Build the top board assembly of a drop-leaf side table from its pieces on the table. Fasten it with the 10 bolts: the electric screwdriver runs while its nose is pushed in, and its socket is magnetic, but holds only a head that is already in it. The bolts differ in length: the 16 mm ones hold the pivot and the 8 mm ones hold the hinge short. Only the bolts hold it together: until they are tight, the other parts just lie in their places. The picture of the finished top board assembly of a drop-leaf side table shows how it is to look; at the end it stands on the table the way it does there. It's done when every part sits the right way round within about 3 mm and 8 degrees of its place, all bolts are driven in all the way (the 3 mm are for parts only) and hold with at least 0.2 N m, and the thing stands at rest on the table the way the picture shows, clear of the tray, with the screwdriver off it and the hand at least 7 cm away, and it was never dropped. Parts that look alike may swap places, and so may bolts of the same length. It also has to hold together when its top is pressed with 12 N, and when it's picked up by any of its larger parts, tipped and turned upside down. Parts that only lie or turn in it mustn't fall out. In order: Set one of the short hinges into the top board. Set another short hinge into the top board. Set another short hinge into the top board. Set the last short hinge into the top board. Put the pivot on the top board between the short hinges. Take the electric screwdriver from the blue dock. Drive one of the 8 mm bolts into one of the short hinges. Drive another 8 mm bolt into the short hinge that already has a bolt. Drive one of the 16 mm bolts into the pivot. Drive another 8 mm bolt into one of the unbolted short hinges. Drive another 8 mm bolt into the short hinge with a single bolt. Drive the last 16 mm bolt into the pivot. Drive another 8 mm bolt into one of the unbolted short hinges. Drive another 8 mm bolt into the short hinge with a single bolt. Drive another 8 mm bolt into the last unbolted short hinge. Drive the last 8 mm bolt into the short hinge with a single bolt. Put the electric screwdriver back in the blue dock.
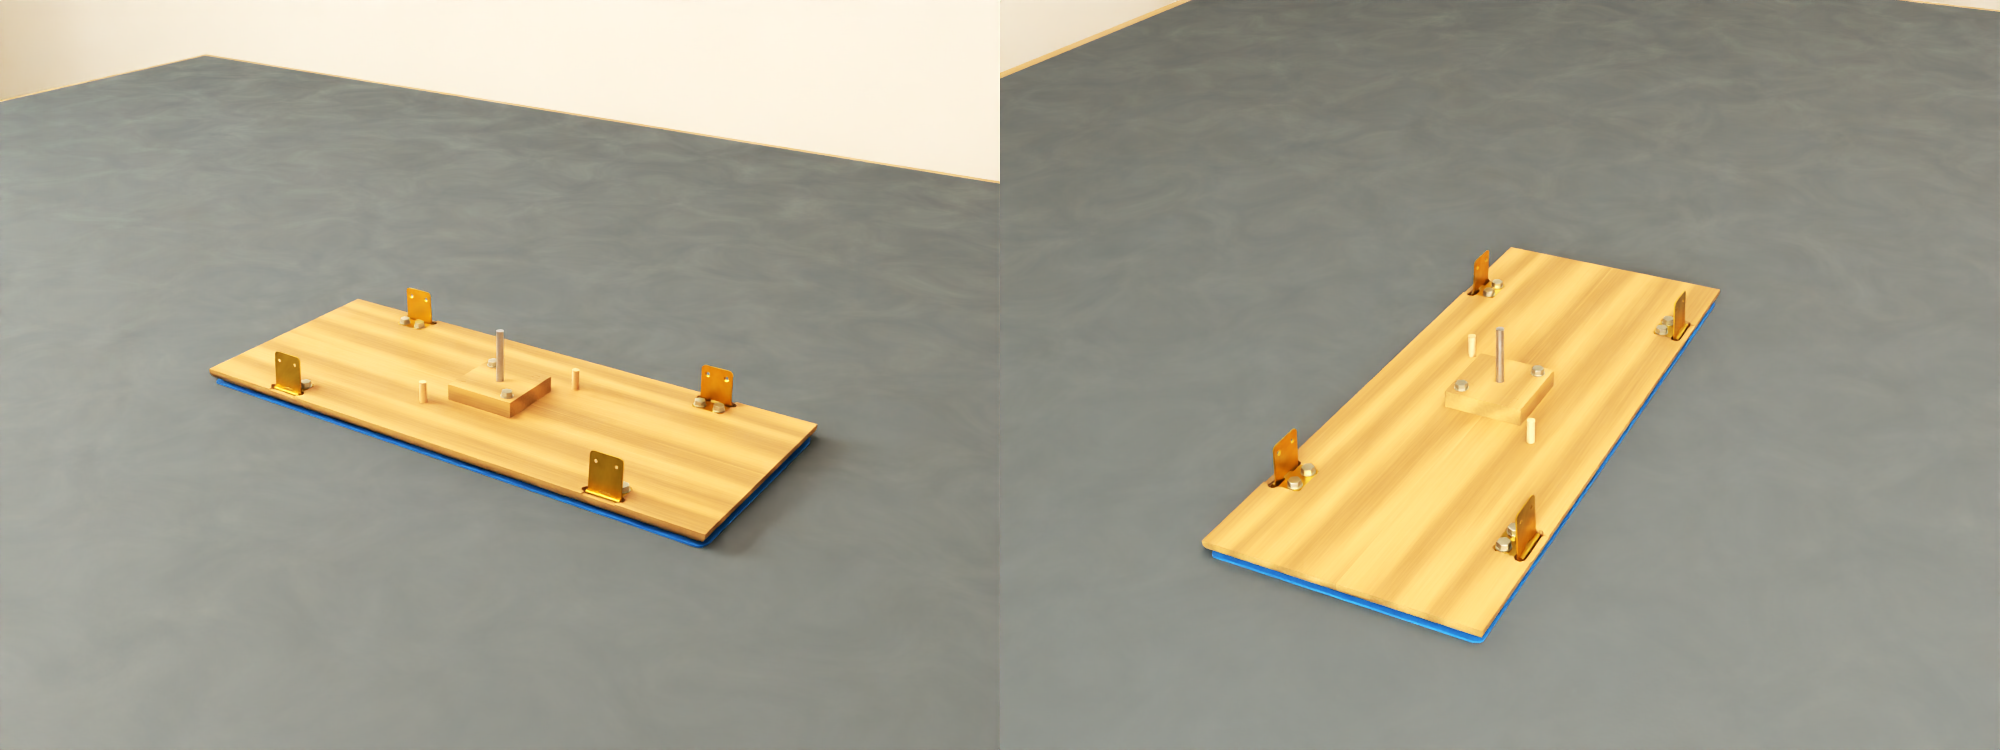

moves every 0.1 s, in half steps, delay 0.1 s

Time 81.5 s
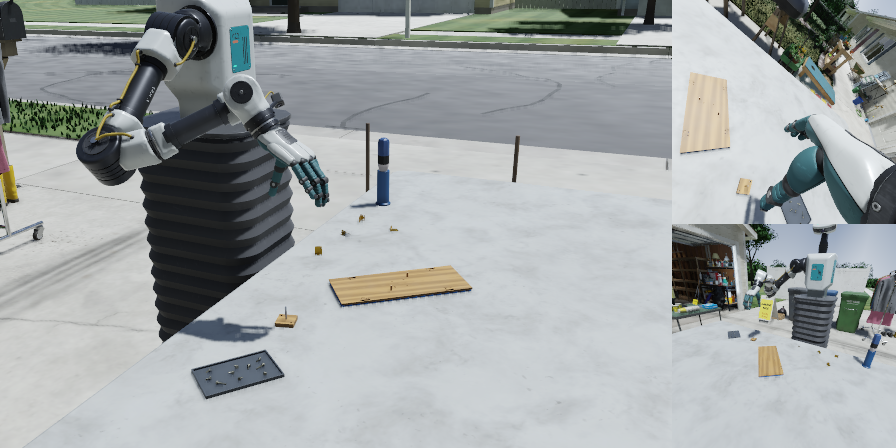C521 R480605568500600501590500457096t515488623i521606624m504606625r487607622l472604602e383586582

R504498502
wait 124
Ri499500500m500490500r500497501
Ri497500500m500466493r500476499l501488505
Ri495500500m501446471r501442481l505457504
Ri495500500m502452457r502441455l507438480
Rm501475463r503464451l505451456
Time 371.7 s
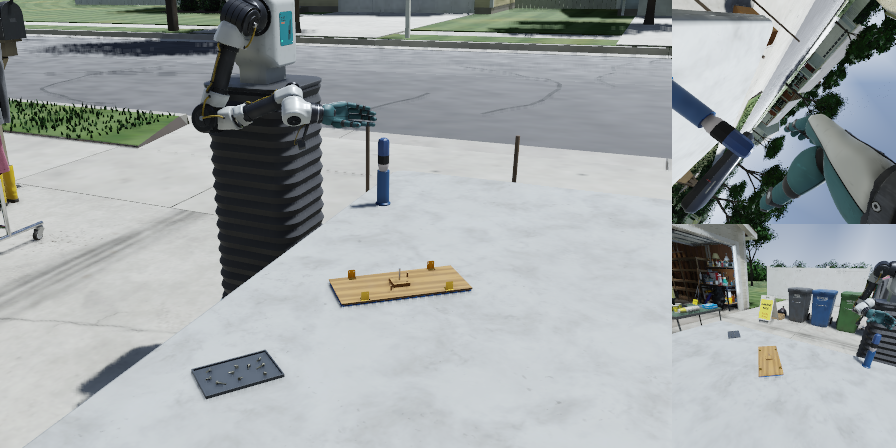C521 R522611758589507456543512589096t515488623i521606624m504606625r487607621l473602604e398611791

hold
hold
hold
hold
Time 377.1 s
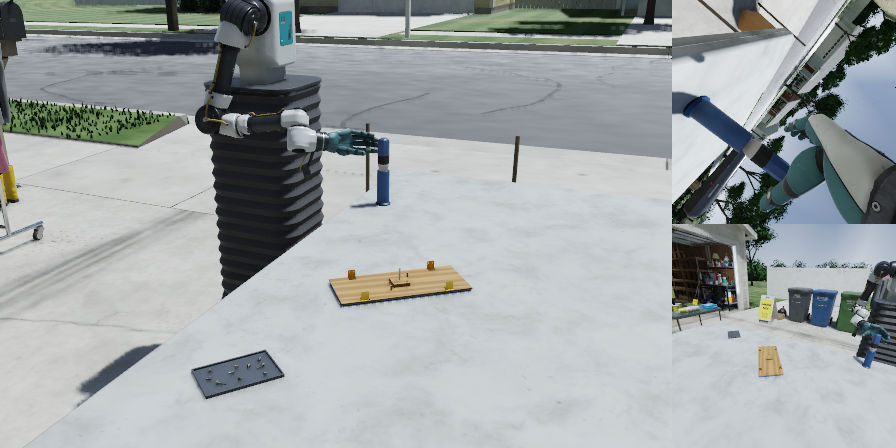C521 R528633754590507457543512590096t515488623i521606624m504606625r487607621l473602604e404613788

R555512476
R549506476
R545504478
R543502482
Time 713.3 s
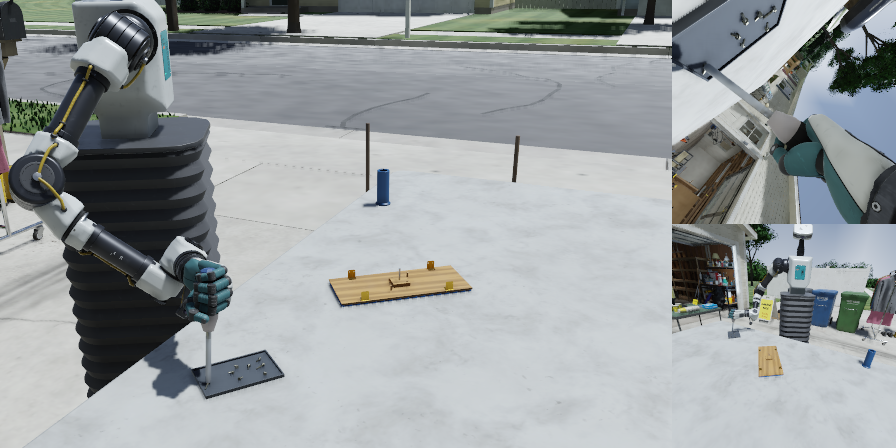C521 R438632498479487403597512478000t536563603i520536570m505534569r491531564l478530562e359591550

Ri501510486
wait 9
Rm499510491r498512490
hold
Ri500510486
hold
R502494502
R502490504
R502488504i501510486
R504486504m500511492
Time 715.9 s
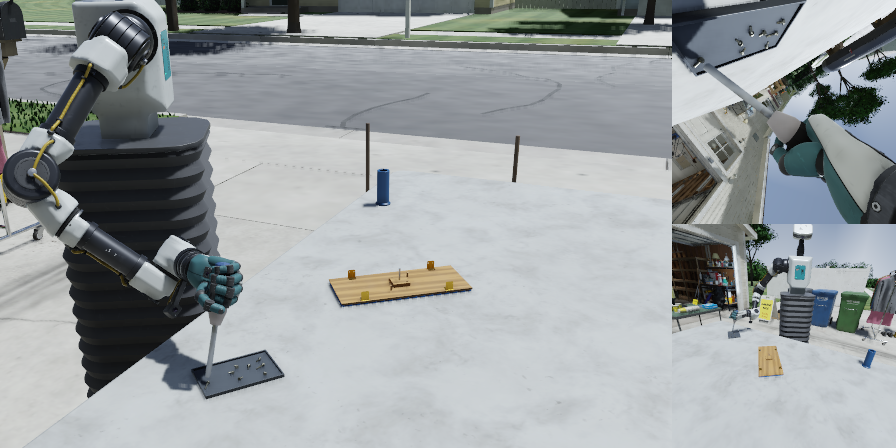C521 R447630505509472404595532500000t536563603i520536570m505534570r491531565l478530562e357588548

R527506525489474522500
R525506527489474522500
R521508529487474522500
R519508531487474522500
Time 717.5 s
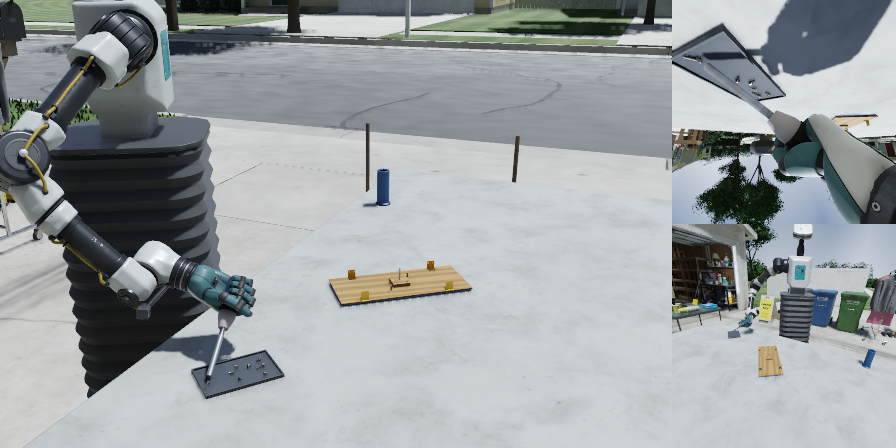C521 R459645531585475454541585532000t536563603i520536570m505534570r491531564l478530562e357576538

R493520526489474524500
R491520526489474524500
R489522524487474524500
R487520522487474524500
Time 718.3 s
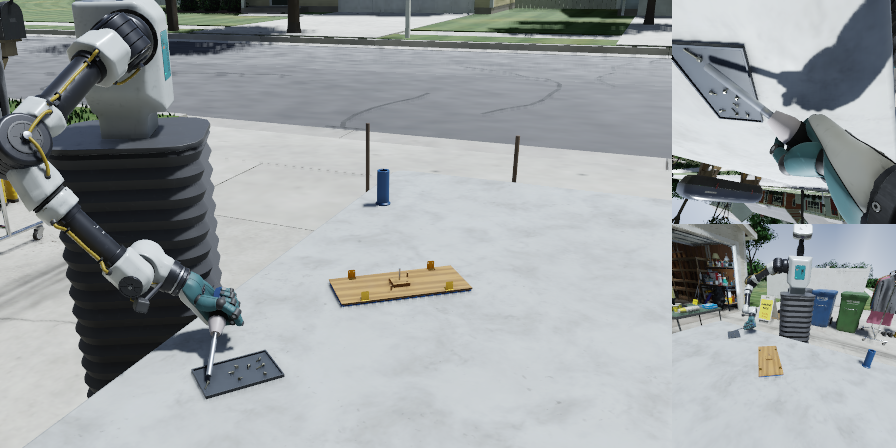C521 R454656541600499491503597524000t536563603i520536570m505534570r491531564l478530562e362568531

R496502508496492508500
hold
Ri500510486m500510491
hold
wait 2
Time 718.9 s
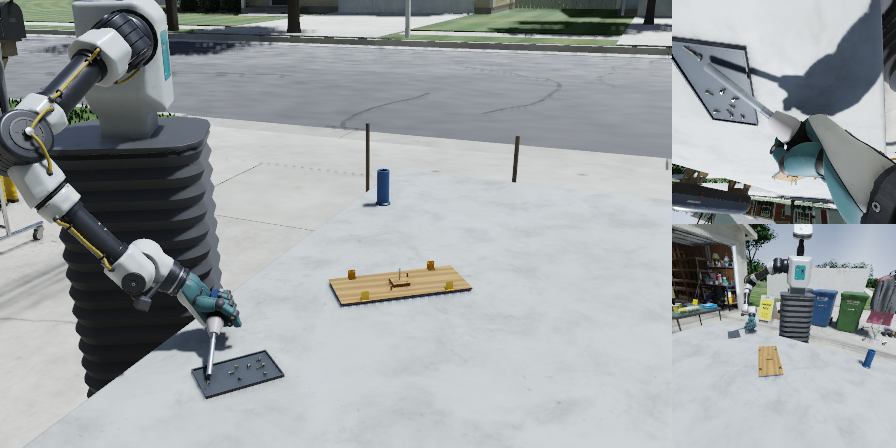C521 R453657542600502494499598522000t536563603i520536570m506534570r491531564l478530562e363567530

hold
hold
Rm500511492
hold
hold
Ri501510486
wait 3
R500496502498500504500
hold
R502496502500500502500
hold
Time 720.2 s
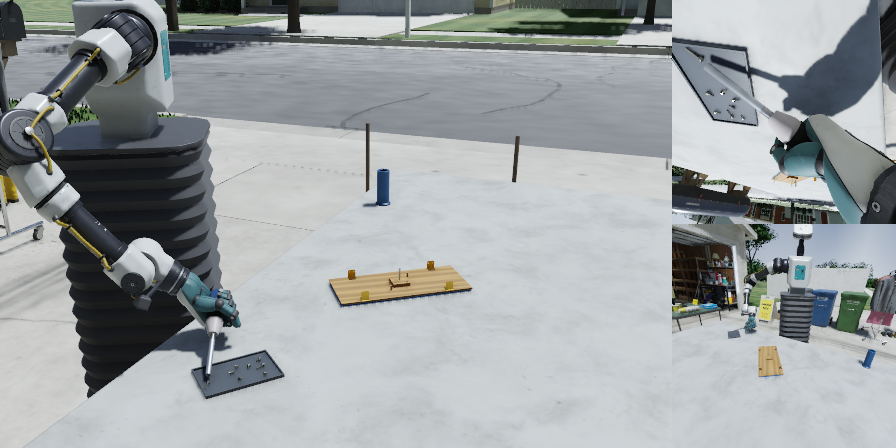C521 R453657542600503494498598522000t536563603i520536570m506534570r491531564l478530562e363566530

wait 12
Ri502510487m499511491
hold
hold
Rr498513491
hold
Ri501510486
hold
Rr498512490
hold
hold
hold
hold
Ri500510486
hold
hold
Rm500511492
Rr499513490
Ri501510486
R510498498498506502500
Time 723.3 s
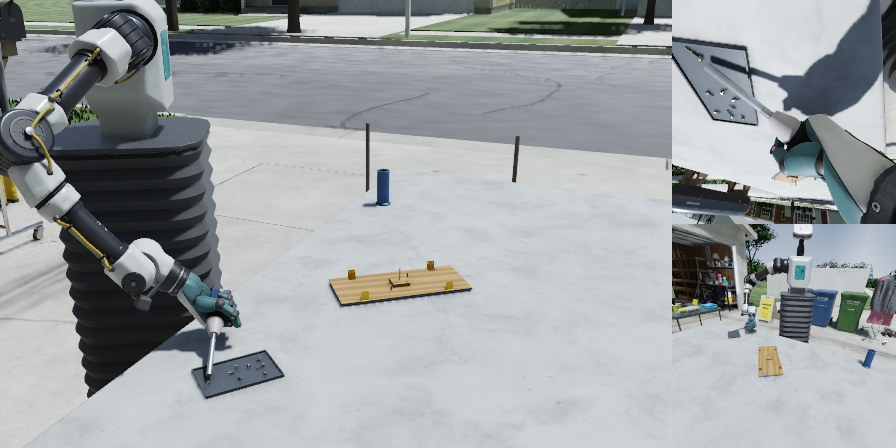C521 R453657542600503494499598522000t536563603i519536570m505534570r491531564l478530562e363567530

R524500493498516502500
R532500489498524502500
R532500489498524502500
R520504491500516502500
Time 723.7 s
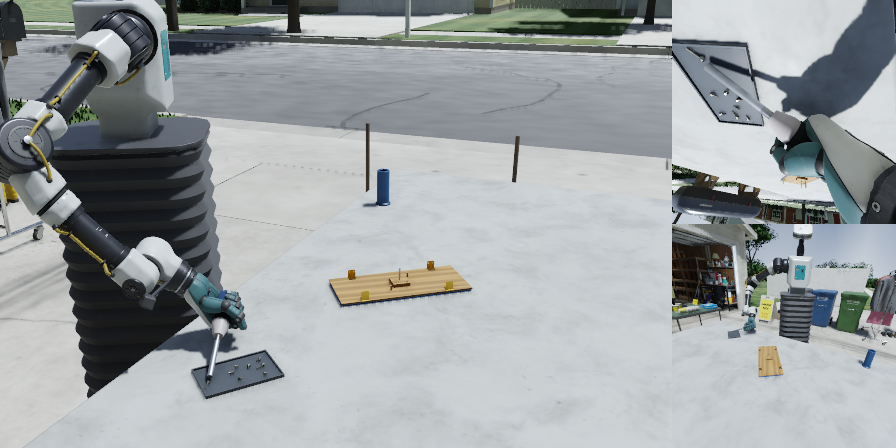C521 R458658539598503482501598521000t536563603i520536570m505534570r491531564l478530562e359575537

R508506492500508502500
R502504494
R500502498
R500498500
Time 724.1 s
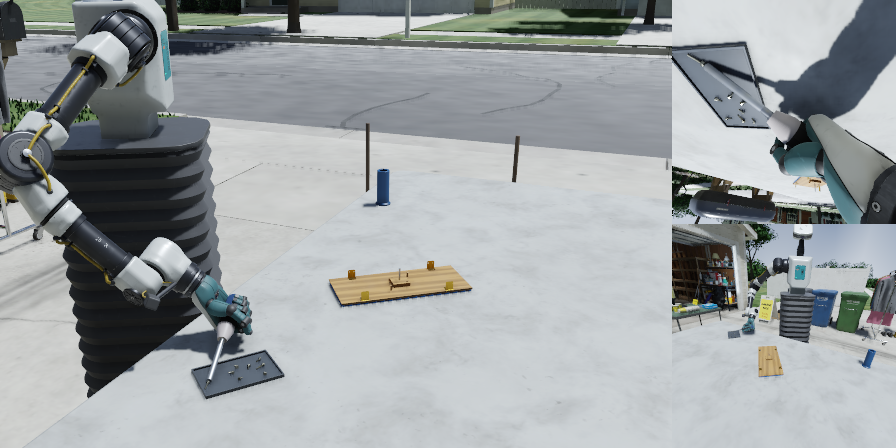C521 R460659537597503477502598521000t536563603i520536570m505534570r491531564l478530562e359578538

R500498498
R496496498500496502500
R490494498502492502500
R480494499502482500500m500510491
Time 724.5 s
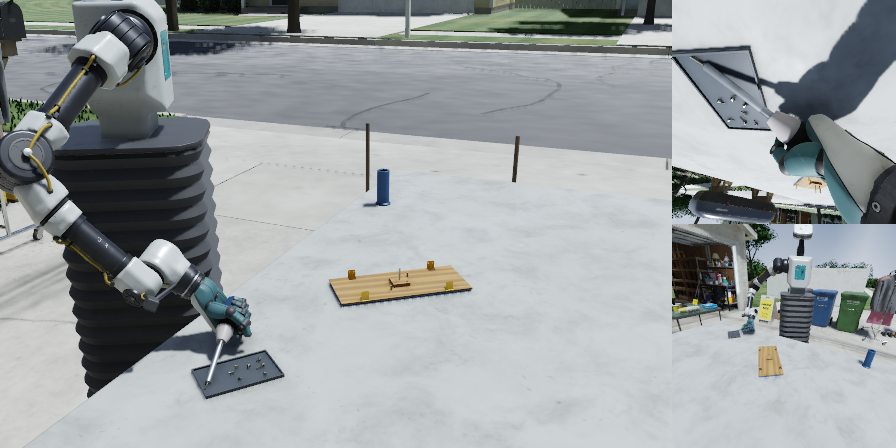C521 R459660536598504479501598520000t536563603i520536570m505534570r491531564l478530562e360575536

R470494501502474500500
R464496501500468502500
R462494501502468502500
R466494499502470502500
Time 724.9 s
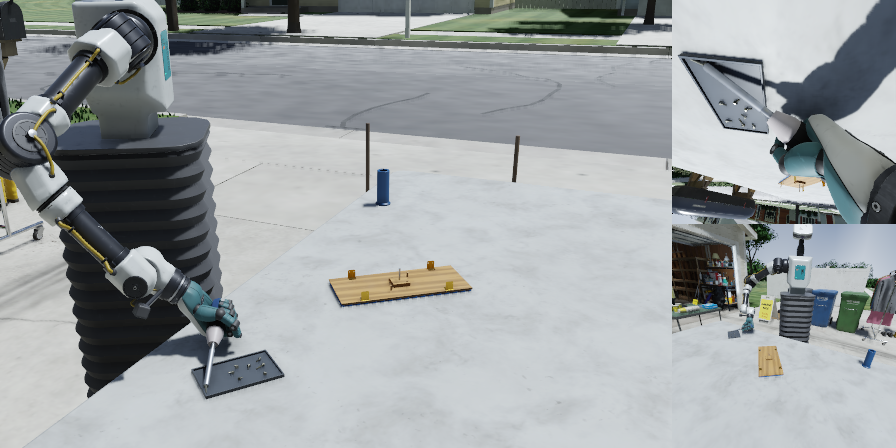C521 R452660536600503497497598520000t536563603i520536570m506534569r491531564l478530562e366564528

R472496497502476502500
R484498495500486502500
R494496494m500511492
R502496496
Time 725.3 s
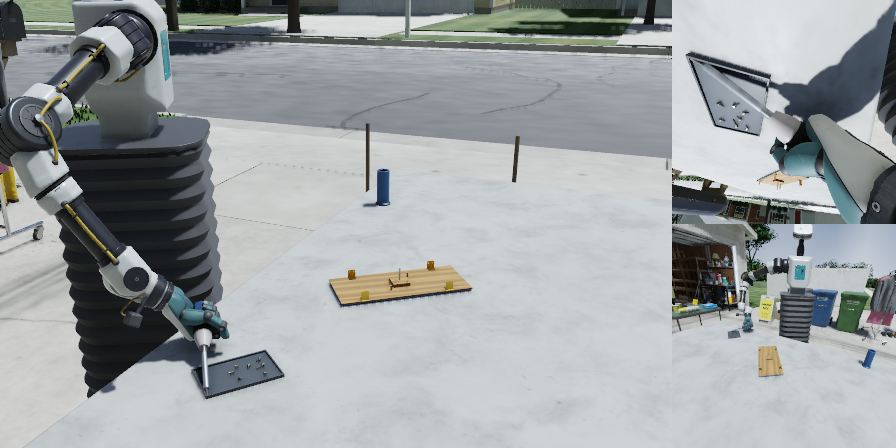C521 R447660536599504512494598519000t536563603i520536570m506534569r491531564l478530562e369560526

R504498496
hold
hold
R500496500
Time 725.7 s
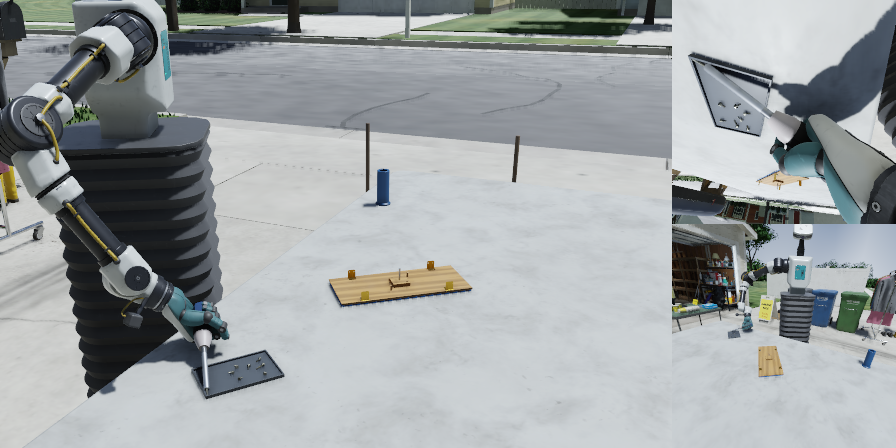C521 R448660536599504511494598519000t536563603i520536570m506534569r491531564l478530562e369561526

R500494502
R498490504i502510486
R498488508
R499484514
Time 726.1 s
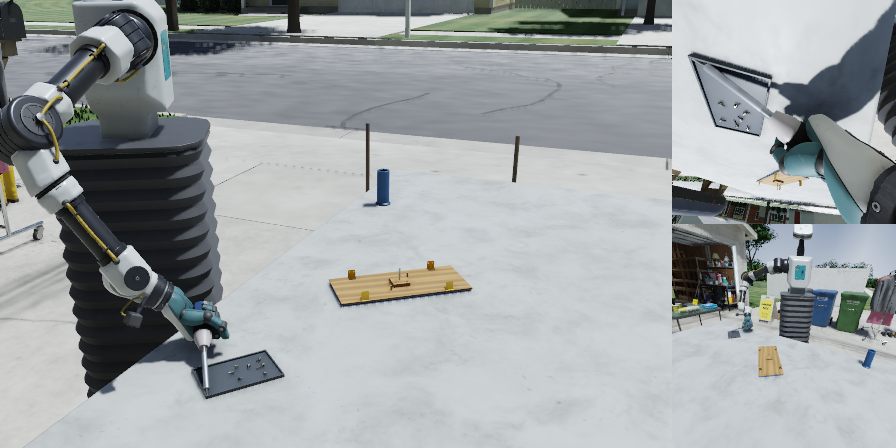C521 R447659536599504511494598520000t536563603i520536570m506534569r491531564l478530562e369560525

R499482520
R501484524500500500500
R503486524
R503490516i501510487m499511492
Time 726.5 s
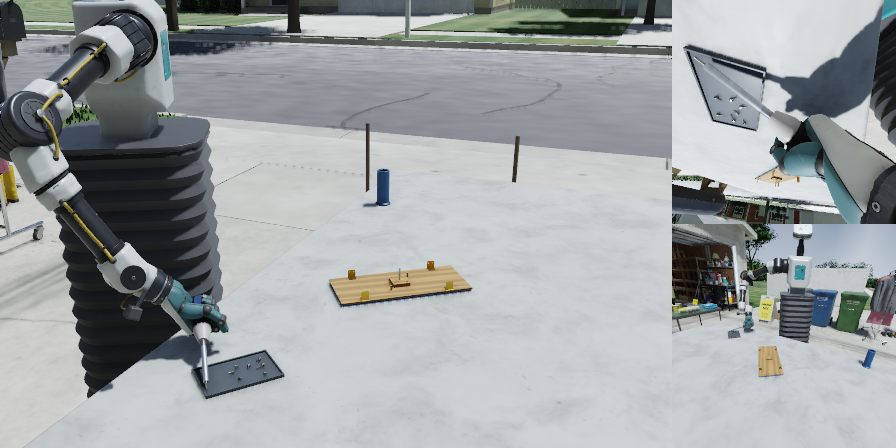C521 R447657539599503511494598520000t536563603i520536570m506534569r491531564l478530562e369558525

hold
hold
hold
hold
hold
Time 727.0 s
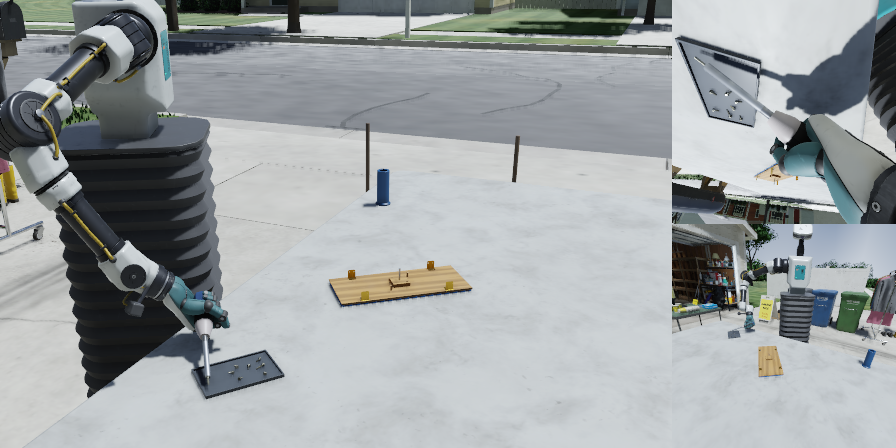C521 R447656541599503511495598520000t536563603i520536570m505534569r491531564l478530562e369558525

hold
Ri500510486
hold
hold
hold
hold
Ri501510486
Rm500510491
hold
hold
hold
hold
hold
hold
hold
hold
hold
Rm500511492
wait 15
Rm499511492
Ri502509486r498513491
hold
hold
hold
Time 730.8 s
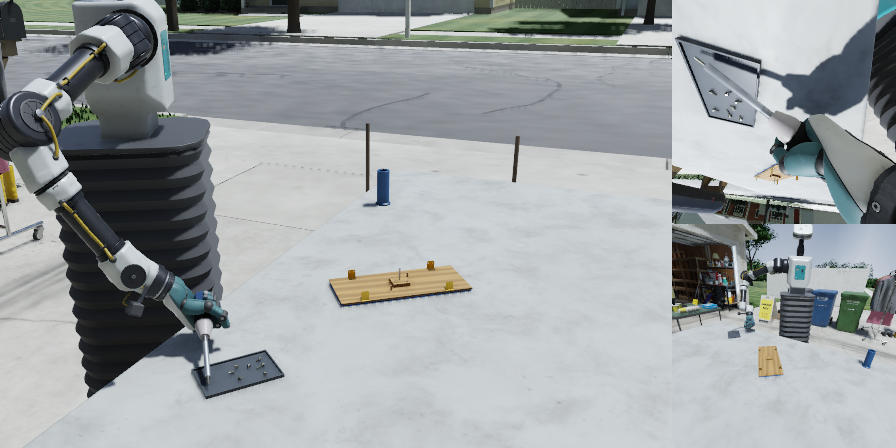C521 R447656541599503511495598520000t536563603i520536570m505534569r491531565l478530562e369558525

hold
Rm500510491
Ri501510486
hold
R500494504r499512490
R500486504
R502476504
R506466504500500500500i500510486
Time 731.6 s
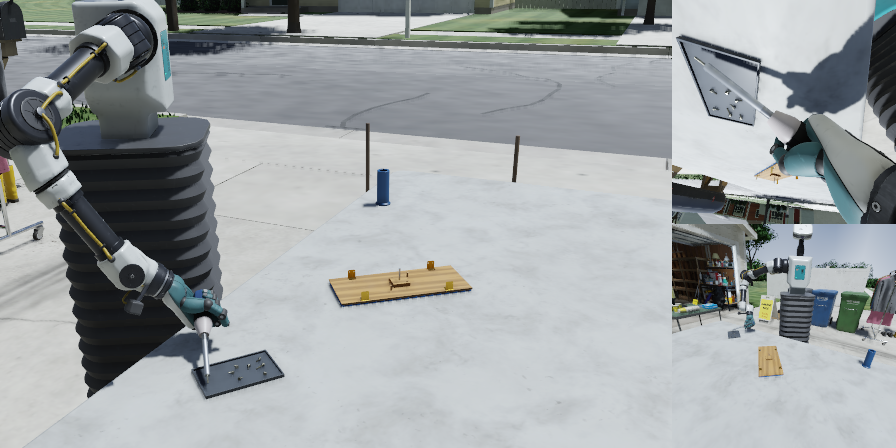C521 R447654541599503511495598520000t536563603i520536570m506534569r491531564l478530562e370556524

R514460508502506498500
R535460519506516490500
R557464530511524484500
R567468536513528482500
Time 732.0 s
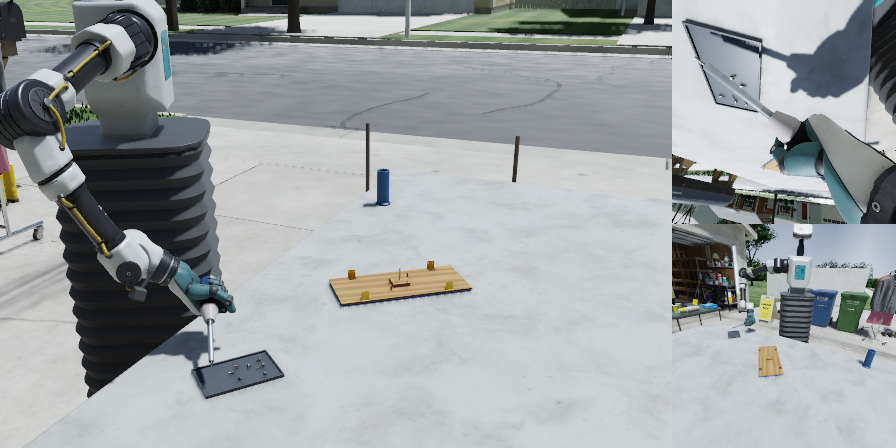C521 R454647544600496502503597525000t536563603i519536570m505534569r491531564l478530562e370556524

R567470536513530482500
R567470534513530482500
R569468536515530483500
R569468536515528485500
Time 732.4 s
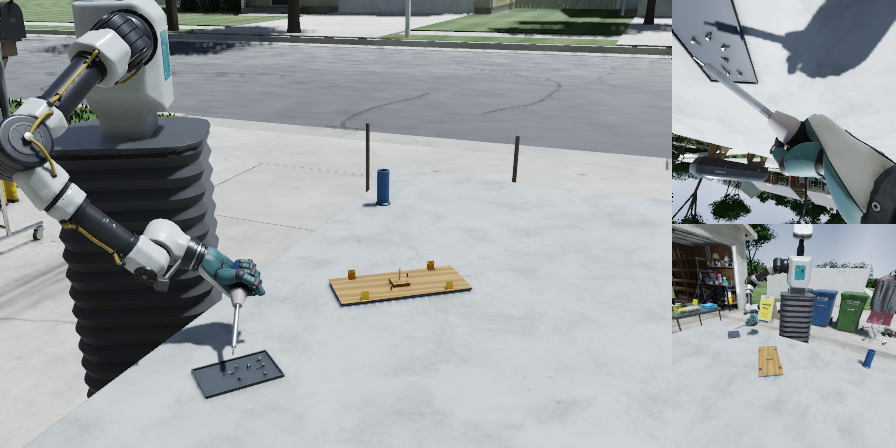C521 R468641550596484479522592532000t536563603i519536570m505534569r491531564l478530562e360575536

R569468536515526485500m499511492
R567468536513526484500i501510486
R565468534513526484500
R565470536513528484500m500511492
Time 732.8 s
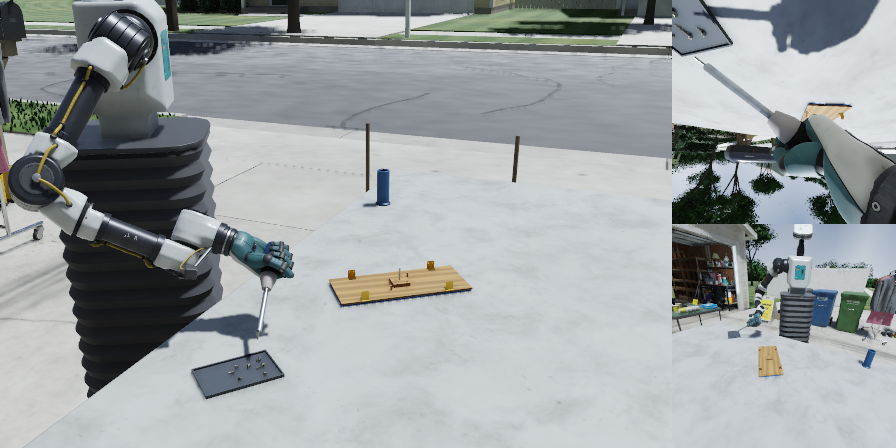C521 R481634556588476459540585535000t536563603i520536570m505534570r491531564l478530562e359596557

R567470536515528485500
R569470538515530483500
R571472537517528483500
R575474539523520485500
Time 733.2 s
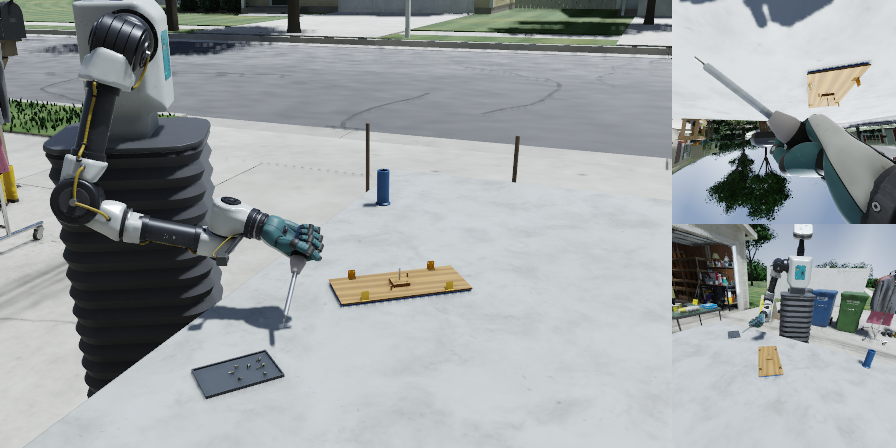C521 R495628563573470439558575533000t536563603i520536570m505534570r491531564l478530562e370611581

R577480539528512487500
R577484537532508489500
R575488537534506489500
R577486539536506487500
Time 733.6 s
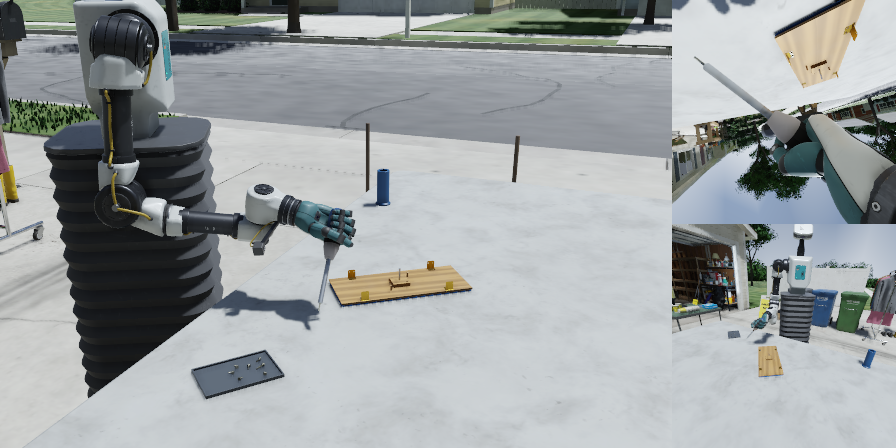C521 R511625570566478428567560543000t536563603i520536570m505534570r491531564l478530562e386616595

R577486539536506487500
R577486537534506487500
R575488535534506487500
R573486533534504487500
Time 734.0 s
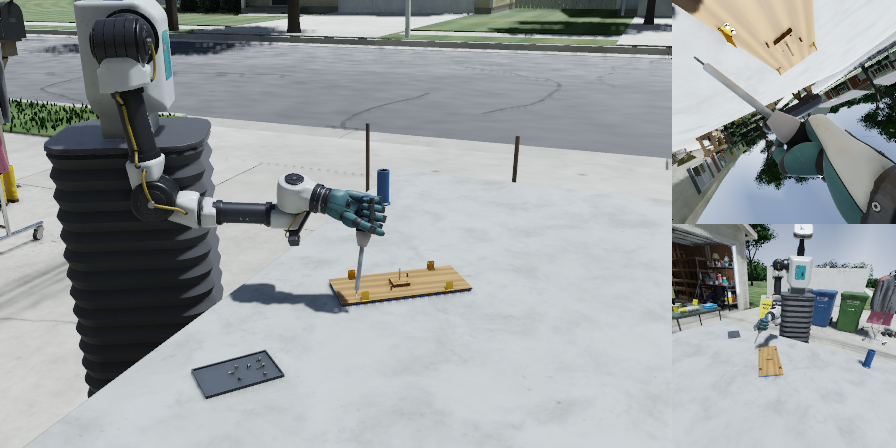C521 R527624577560491421575541552000t536563603i520536570m505534570r491531564l478530562e403615602

R573486533536504487500
R575486535536504489500
R571488533532506489500i501509486
R557498528526504491500r498512491
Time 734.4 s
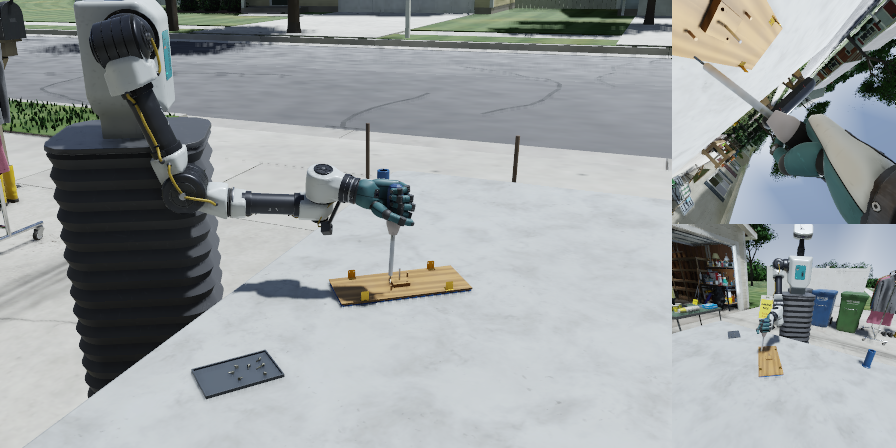C521 R543622584557505418580520556000t536563603i520536570m506534570r491531564l477531562e418611606

R535514519518502495500
R514522510
R502520504
R498510502502498500500r498512490
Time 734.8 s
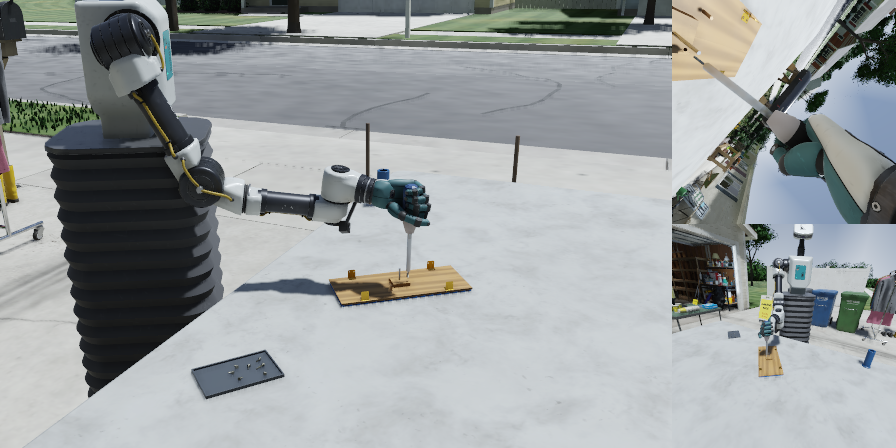C521 R548626586556510418581514557000t536563603i520536570m506534570r491531564l477531562e424609606

Rm500510491l502508485
hold
R498498502502500500500
hold
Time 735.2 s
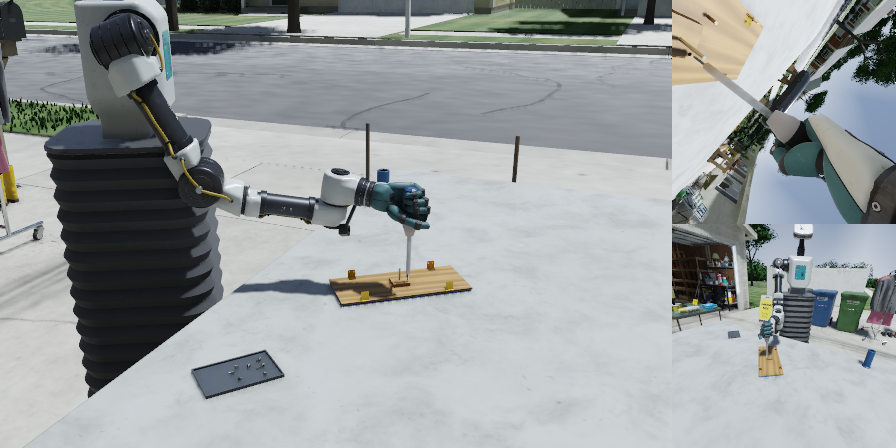C521 R548627586556511418581513557000t536563603i520536570m506534569r491531564l478531562e424609605

hold
Rl502509485
hold
hold
Rm499511492
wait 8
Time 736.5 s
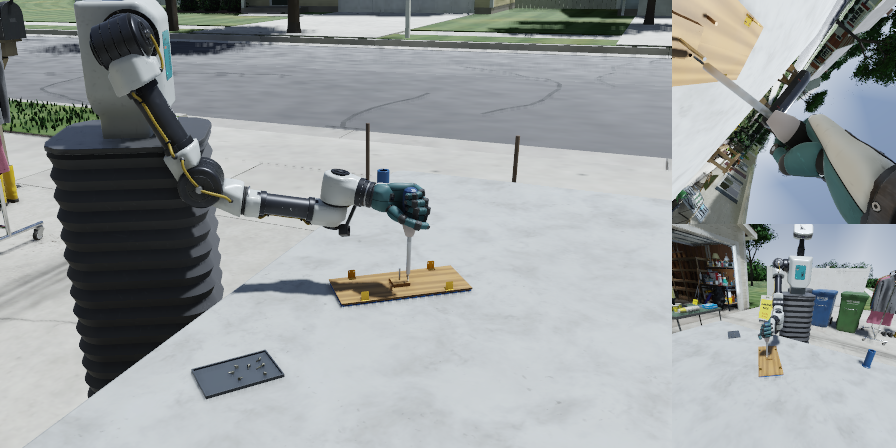C521 R548627586556511418581513557000t536563603i520536570m505534570r491531564l478531562e424609605

hold
Rr499512490
hold
hold
hold
Rl502509484
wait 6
R496496500
R492498496502502498500
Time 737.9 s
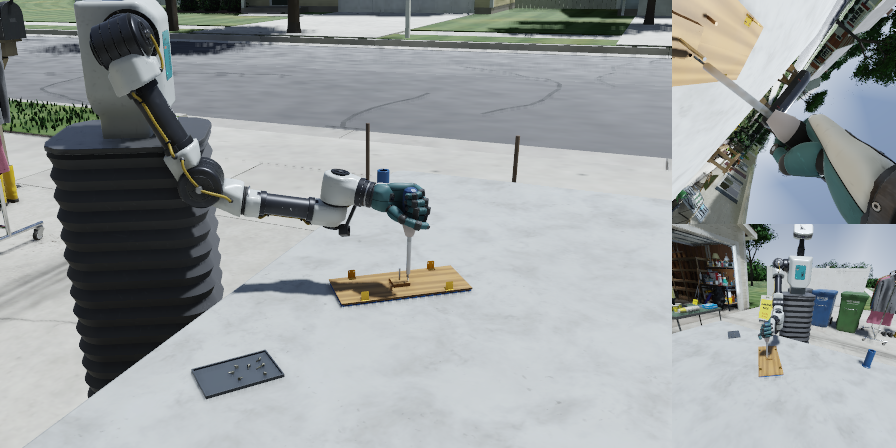C521 R548627586556511418581513557000t536563603i520536570m505534570r491531564l478531562e423609605

R492500496
R496500500m500510491
hold
hold
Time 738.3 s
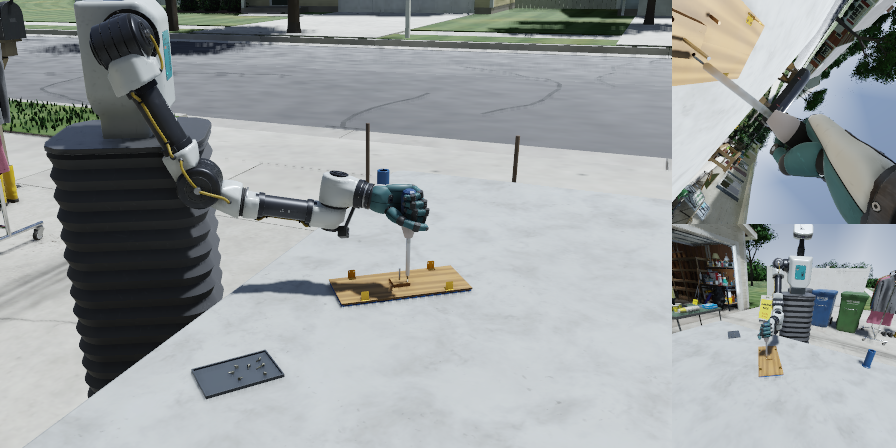C521 R547628585556510418582512557000t536563603i520536570m506534569r491531564l478531562e423609604

R498498502
Rr498513491
R498498502
hold
